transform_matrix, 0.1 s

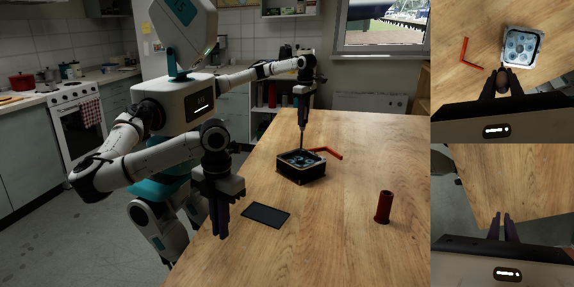R 419 -391 162, 1 0 -100, 97 -25 1, 12. L 447 368 212, 1 0 -100, -26 -97 0, 29. Base. Camera 707 -909 650, -45 80 -39, 88 47 -5
right matrix: 0.251 0.968 0.007 0.419 0.968 -0.251 -0.002 -0.391 -0.001 0.007 -1.000 0.162; gripper: 0.012
left matrix: 0.965 -0.261 0.008 0.447 -0.261 -0.965 -0.003 0.368 0.008 0.001 -1.000 0.212; gripper: 0.029
base: 0.000 0.000 0.000

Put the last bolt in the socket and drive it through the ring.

right matrix: 0.251 0.968 0.007 0.419 0.968 -0.251 -0.003 -0.391 -0.001 0.007 -1.000 0.162
left matrix: 0.965 -0.261 0.004 0.447 -0.261 -0.965 -0.005 0.368 0.005 0.004 -1.000 0.209; gripper: 0.000
